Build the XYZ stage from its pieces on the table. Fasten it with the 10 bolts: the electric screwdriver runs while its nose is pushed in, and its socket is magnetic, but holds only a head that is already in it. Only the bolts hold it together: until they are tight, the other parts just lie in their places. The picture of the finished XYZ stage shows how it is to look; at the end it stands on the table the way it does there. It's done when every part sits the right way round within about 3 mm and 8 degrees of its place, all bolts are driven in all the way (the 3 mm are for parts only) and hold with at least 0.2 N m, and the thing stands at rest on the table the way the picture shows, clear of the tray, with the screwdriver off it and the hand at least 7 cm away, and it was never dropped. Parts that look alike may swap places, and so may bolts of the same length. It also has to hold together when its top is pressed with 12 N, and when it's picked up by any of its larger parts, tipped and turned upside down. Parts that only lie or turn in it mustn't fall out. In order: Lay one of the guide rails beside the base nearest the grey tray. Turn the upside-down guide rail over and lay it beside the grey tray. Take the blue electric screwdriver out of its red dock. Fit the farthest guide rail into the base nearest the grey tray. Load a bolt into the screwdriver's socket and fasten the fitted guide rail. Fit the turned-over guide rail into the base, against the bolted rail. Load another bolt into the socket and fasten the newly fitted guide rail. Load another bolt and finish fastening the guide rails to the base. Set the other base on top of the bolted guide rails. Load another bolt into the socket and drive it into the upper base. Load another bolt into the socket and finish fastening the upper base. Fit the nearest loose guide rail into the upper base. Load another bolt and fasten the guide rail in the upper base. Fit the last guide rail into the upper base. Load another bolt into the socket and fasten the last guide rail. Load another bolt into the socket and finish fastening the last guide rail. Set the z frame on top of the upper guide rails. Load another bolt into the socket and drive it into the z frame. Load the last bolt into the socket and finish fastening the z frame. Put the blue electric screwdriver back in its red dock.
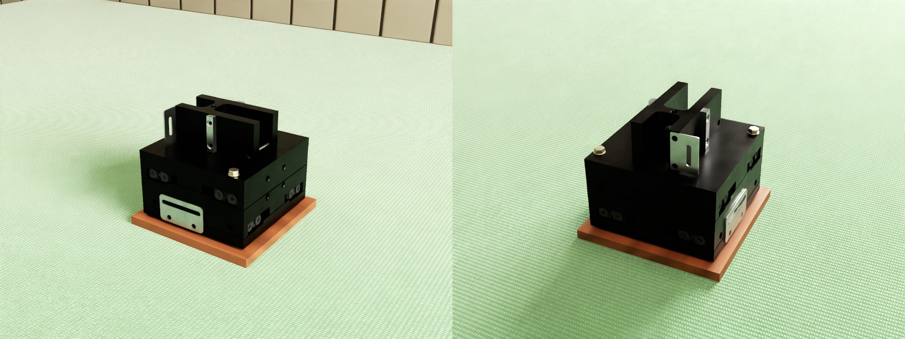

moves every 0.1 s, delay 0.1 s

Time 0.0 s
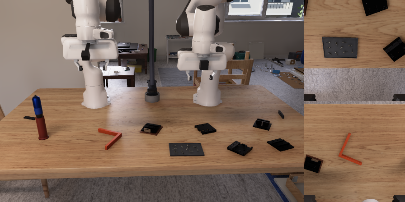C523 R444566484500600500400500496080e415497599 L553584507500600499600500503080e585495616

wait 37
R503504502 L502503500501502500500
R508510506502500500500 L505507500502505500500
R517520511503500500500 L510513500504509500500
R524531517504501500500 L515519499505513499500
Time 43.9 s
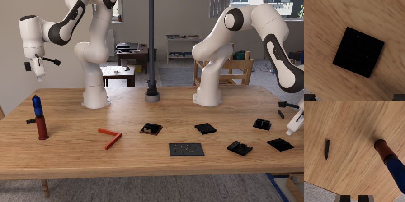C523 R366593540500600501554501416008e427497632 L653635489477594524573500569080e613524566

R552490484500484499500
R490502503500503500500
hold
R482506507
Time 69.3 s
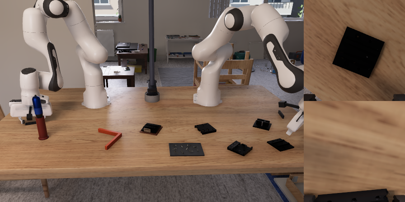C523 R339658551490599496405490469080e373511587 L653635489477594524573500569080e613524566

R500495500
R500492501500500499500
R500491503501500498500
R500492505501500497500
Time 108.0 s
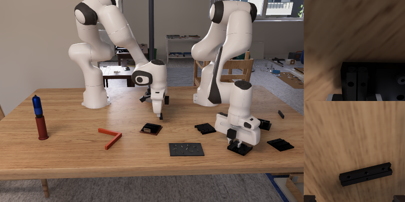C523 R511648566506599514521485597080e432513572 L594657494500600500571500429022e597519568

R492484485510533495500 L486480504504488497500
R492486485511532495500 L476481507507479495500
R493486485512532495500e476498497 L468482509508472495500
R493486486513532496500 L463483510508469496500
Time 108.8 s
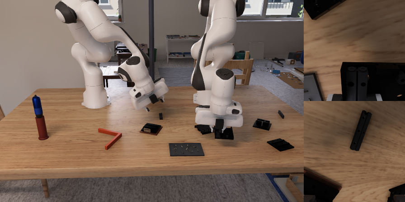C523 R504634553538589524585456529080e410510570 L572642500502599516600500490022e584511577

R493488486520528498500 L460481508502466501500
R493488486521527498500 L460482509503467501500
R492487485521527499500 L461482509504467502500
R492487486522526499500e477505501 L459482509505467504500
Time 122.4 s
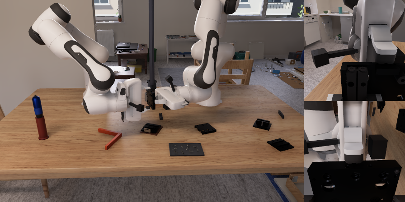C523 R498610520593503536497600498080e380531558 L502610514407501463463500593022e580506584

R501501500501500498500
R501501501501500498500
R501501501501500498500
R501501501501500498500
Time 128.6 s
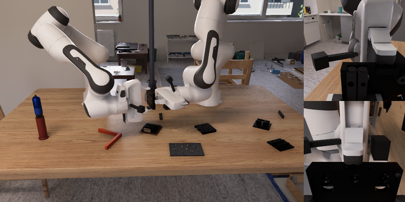C523 R499610520593497536503600500080e379534556 L502610514407501463463501593022e580506584

hold
hold
hold
L500501500
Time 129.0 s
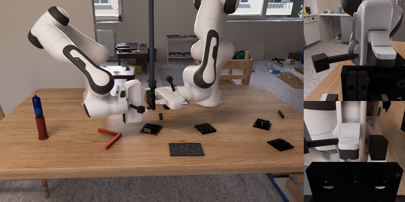C523 R498611520593497536503600500080e379534556 L502610514407501463463501593033e580506584

L501501500
L504500502
L509500504
L515500506
L520501507
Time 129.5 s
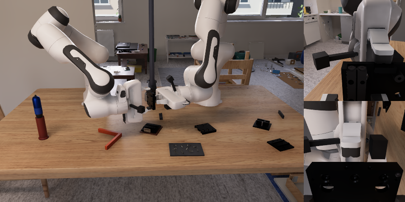C523 R499611520593497536503600500080e379534556 L504610514407501463463500593033e580506585

L522501509
L522500509
R497500499 L519499507
R492500497 L514500505
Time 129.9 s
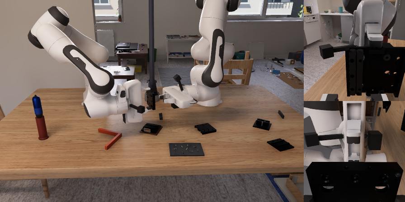C523 R498611520593497536503600500080e379534556 L513610518407501462462501593033e583504588

R488502494498500502500 L507500502
R487505492495500505500 L503500501
R490512490489499511500
R494519488483498517500 L500500500
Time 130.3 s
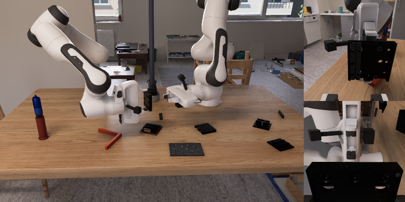C523 R494612518593502536499600497080e378532558 L517610520407501463463501593033e584503589

R499525487479497522500
R500528485477496525500
R500528485476494526500
R499528485476493526500
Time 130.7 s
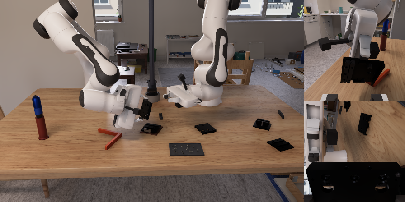C523 R493622512585539535472591468080e389523560 L516610520407501463463501593033e584503589

R499528485478492527500
R499527484479491527500
R499525484479489527500
R498525484480488528500
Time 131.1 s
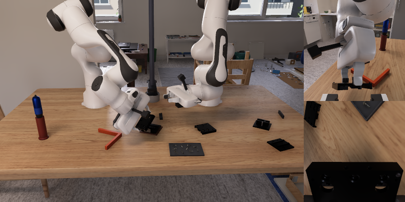C523 R492635506559577525449559438080e407518561 L517610520407501463463501593033e584503589

R498525485482487529500
R498524486484487528500
R498523488486488525500
R498522490489491520500
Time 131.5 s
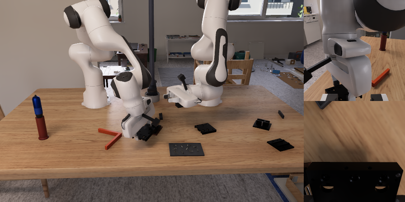C523 R491646499520598510447519417080e427519563 L517610520407501463463501593033e584503589

R499519494494495512500
R500515497498498505500
R500510499
hold
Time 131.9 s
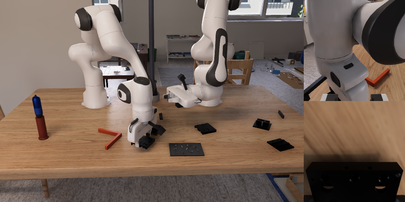C523 R490654496500600501453501412080e438524562 L517610520407501463463501593033e584503589

hold
R500500501
hold
hold
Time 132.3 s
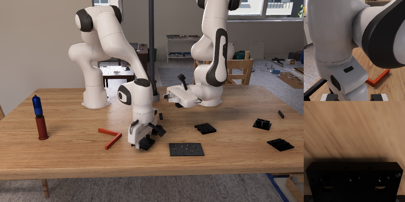C523 R491655496500600501453501412080e438524562 L517610520407501463463501593033e584503589

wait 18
R500500499
R500502499
R500503500
R500504501
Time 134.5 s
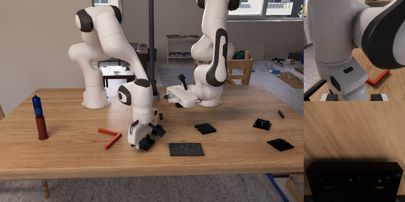C523 R491656496500600501453501412080e438525561 L517610520407501463463501593033e584503589

hold
R500502500
R500501500
R500502500
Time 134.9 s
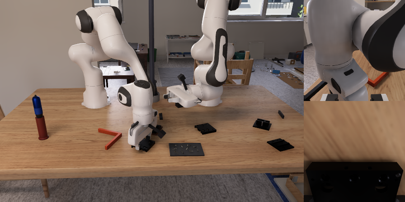C523 R491657496500600501453501412080e438525561 L517610520407501463463501593033e584503589

R501501500
R501501500
R501502500
hold
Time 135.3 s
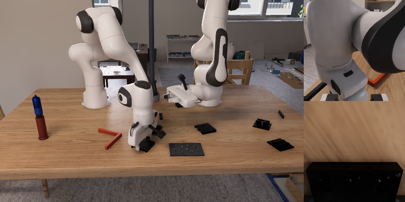C523 R491657496500600501453500412080e439526561 L517610520407501463463501593033e584503589

R500500500500500500500
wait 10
R500500500500500500514
hold
hold
hold
hold
R500500499498500501500
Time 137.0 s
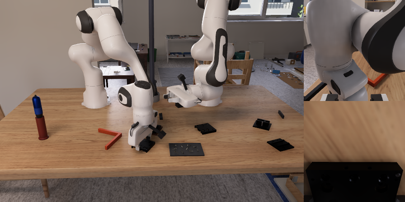C523 R491657496500600501453500412080e439526561 L517610520407501463463501593033e584503589

R500499499496500502500
R500498499494500502500
R499498499494500502500
R499498500496500503500
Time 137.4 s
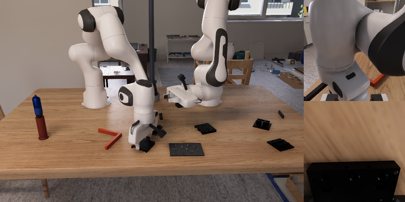C523 R491657496497600494453494412080e441525562 L517610520407501463463501593033e584503589

R500498499497500502500
R500499499498499501500
hold
hold
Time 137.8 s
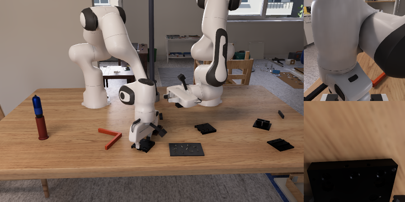C523 R491656496495599490454489412080e443524564 L517610520407501463463501593033e584503589

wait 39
R500499501
R500497502
R501493504
R502489506
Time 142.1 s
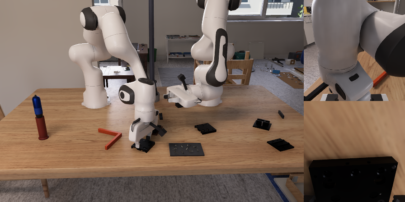C523 R490655496495599490454489412080e443524564 L517610520407501463463501593033e584503589

R497484507500502500500
R487478506500504500500
R476473506501506500500
R466470506501509500500
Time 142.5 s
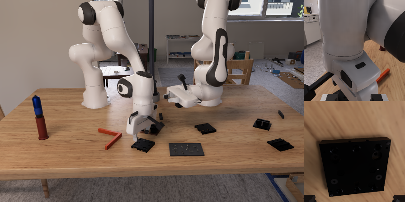C523 R487648499495599490450489414080e440518569 L516610520407501463463501593033e584503589

R459469506501511500500
R455470506502511499500
R454472506502511499500
R453473506502511500500
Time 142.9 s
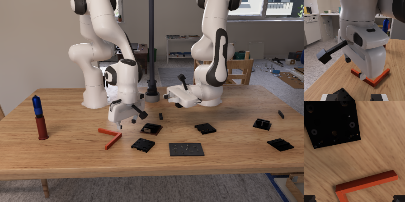C523 R470634501495600493438491422080e430508578 L517610520407501463463501593033e584503589

R453472507502512500500
R452472507501512499500
R452474507501511499500
R452475506502512500500
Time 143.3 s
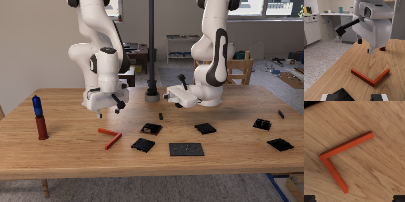C523 R449623504495600494425493434080e421500591 L517610520407501463463501593033e584503589

R452475505502512500500
R452476506501512499500
R451476507501512499500
R451475506501512500500
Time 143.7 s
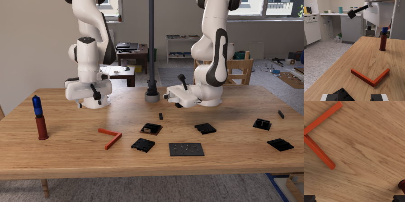C523 R429612507496600497415495448080e413496603 L517610520407501463463501593033e584503589

R451475506501512500500
R452475507501512499500
R452476507501512499500
R450477506501512499500
